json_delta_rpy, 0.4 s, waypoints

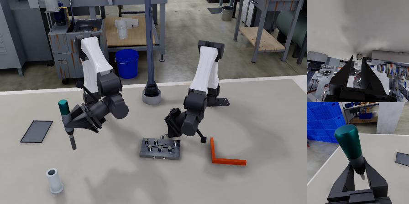R 442 -327 234, 41 -83 -38, -90 -44 0, 30. L 302 65 18, -41 -63 -66, 85 -53 -1, 26. Camera 1211 -80 847, -81 6 -58, 8 100 -1

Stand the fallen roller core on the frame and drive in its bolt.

{"right": {"rotation": {"roll": 0.1, "pitch": 0.0, "yaw": 0.0}, "grip": 0.27}, "left": {"position": {"x": 2.1, "y": -1.3, "z": -3.7}, "rotation": {"roll": -0.3, "pitch": -0.7, "yaw": 0.0}}}
